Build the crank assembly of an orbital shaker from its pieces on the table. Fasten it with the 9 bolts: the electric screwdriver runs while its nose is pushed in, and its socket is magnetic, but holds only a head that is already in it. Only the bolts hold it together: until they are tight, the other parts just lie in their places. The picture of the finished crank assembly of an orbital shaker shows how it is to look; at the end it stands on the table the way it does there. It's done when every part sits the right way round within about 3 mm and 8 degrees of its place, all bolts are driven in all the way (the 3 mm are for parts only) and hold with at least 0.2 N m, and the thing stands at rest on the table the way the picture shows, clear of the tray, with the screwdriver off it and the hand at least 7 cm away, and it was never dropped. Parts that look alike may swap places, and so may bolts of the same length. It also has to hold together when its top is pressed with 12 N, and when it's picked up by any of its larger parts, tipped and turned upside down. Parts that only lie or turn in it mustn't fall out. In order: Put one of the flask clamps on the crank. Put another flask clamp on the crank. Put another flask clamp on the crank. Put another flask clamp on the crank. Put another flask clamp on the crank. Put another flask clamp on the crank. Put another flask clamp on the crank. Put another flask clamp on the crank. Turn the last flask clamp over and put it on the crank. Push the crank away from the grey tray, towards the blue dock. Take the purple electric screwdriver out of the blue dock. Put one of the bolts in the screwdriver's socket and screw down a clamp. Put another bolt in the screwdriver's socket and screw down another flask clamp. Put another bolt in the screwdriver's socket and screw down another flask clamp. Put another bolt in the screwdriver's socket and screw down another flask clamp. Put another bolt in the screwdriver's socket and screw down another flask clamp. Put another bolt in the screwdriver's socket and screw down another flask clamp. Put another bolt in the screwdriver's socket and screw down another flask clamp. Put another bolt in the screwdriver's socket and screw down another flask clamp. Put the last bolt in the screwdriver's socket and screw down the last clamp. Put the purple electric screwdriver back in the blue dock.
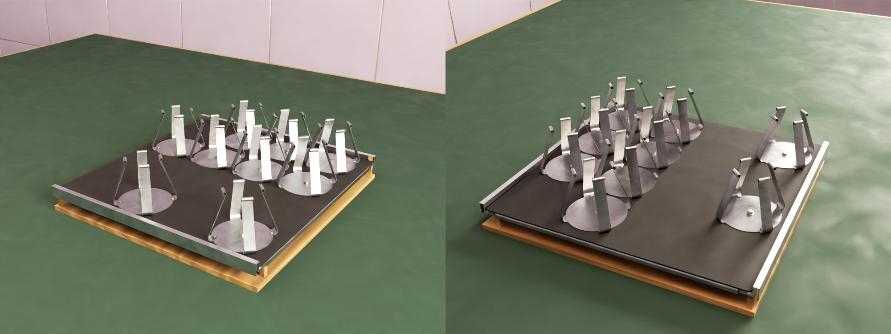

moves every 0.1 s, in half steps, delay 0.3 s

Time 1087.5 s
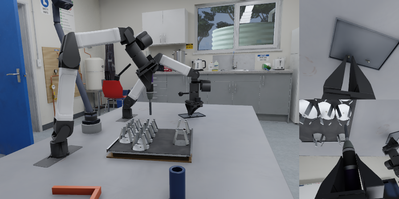C510 R500533502555583508489497599033 L563588589499600495595503531012

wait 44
L503498501
L503500501
L503504501
L503506501
L504508500
L504508500
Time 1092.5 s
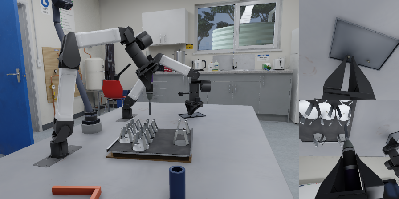C510 R500533502555583508489498599033 L563588589499600495595503531012

L506508500
L504510500
L504510500
hold
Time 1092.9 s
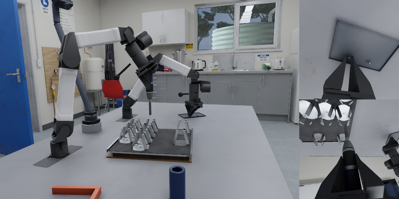C510 R500533502555583508489498599033 L563589589499600495595503531012

hold
hold
L501502502
L501502502502500499500
L501502502502500499497
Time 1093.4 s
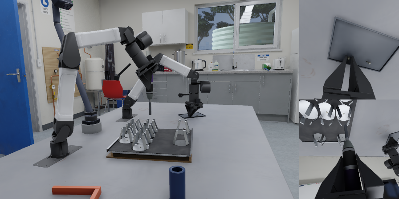C510 R500533502555583508489498599033 L563590588500600495595502531012

L501502502502500499509
L501500502502500499497
hold
L503500501
hold
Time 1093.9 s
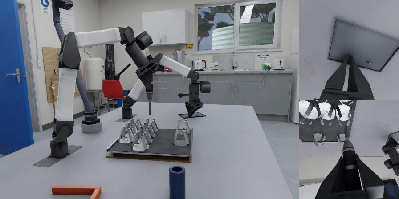C510 R500533502555583508489498599033 L563590588500600495595502531008

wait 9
L501496502
L500488500500500500500
L496480501498496501500
L490478502495484498500
L482482503491472499500
L476492505490464497500
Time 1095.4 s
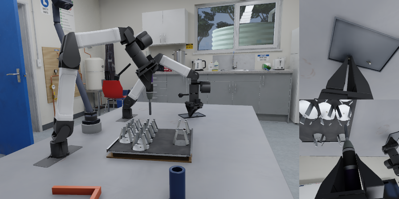C510 R500533502555583508489498599033 L563590588500600495595502531006

L478506504491464499500
L486518501494474500500
L497522497
L503518497
